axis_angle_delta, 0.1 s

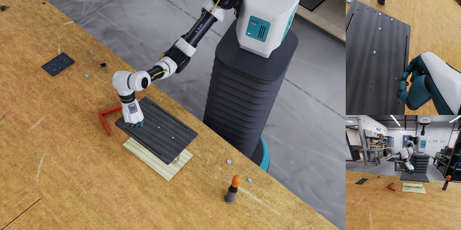R 543 -308 227, -13 -18 -97, 54 81 -22, 0, tips 17 36 106, 19 53 108, 7 44 68, -10 41 60, -22 41 54. Base. Camera 1392 247 1703, -53 -24 -81, -47 88 5

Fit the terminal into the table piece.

position: -0.9 -0.2 0.6; rotation: -0.34 0.05 -0.94 9.7; gripper: 0.0; thumb: 0.0 0.3 -0.1; index: 0.0 -0.2 -0.1; middle: 0.0 0.0 -0.1; ring: 0.0 0.0 0.1; little: 0.0 0.0 -0.1
base: 0.0 0.0 0.0
